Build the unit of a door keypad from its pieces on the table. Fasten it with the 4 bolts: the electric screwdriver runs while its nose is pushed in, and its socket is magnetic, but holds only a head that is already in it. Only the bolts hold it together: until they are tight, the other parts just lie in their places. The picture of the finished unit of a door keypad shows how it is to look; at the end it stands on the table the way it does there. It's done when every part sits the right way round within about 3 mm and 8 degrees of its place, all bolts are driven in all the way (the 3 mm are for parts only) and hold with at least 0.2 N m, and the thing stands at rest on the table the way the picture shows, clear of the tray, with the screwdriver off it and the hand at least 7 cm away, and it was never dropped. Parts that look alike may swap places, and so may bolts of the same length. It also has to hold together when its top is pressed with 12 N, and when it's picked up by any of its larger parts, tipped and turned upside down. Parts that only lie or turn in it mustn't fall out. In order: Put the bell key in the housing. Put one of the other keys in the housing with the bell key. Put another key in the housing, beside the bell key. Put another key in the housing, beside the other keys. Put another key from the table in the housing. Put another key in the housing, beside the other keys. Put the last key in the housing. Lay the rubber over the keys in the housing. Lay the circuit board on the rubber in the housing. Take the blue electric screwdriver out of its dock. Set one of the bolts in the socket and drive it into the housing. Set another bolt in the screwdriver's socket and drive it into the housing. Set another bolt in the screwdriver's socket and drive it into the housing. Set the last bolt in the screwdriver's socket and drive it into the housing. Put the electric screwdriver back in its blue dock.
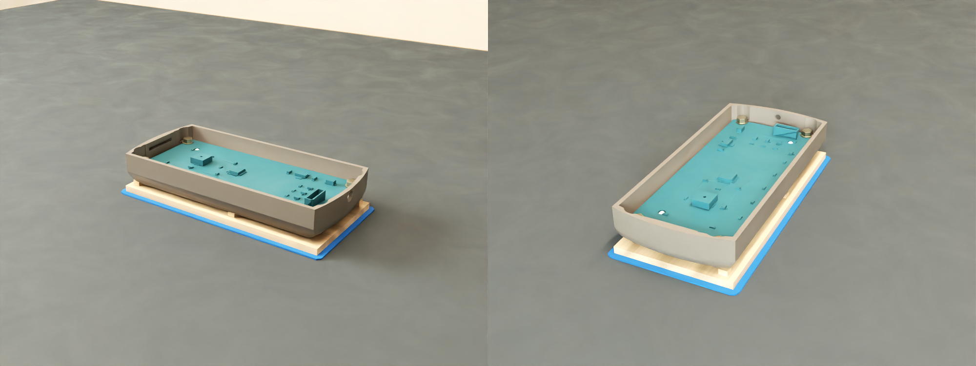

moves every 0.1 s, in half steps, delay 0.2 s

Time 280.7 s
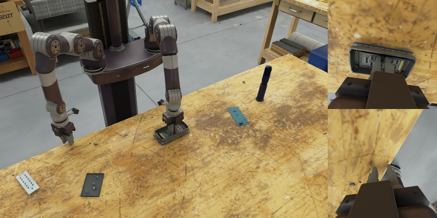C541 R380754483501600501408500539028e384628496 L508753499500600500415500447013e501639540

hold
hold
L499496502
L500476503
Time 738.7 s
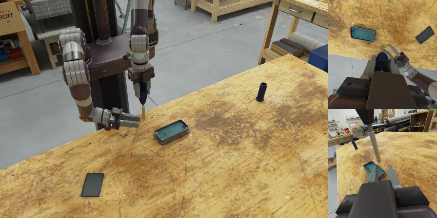C541 R468719482597522496496500400030e416642468 L475680483500600500415500447037e475586542

R484508461495502538500 L517498514
R475506455493506537500 L533502526
R469506451493510537500 L552514540
R466506448493510537500 L565526549
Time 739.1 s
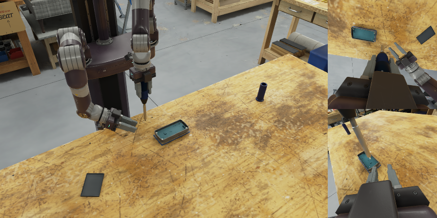C541 R466721476590544497498498400030e415628469 L476680484500600500415500447037e475586543

R464506444492512536500 L575534554
R460504442489512536500 L578536556
R455504443489512536500 L578538553
R451504445489512536500 L576540552
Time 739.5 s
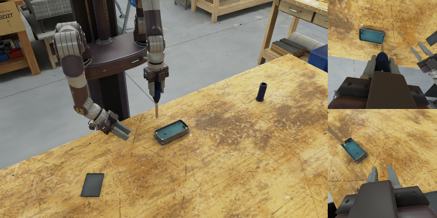C541 R458723465575566488492491401030e414616472 L489686493500600499415499448037e482584546

R447504447490512535500 L574542551
R443504449492512536500 L574544551
R439502454493512537500 L570544550
R436502459493512537500 L561540549
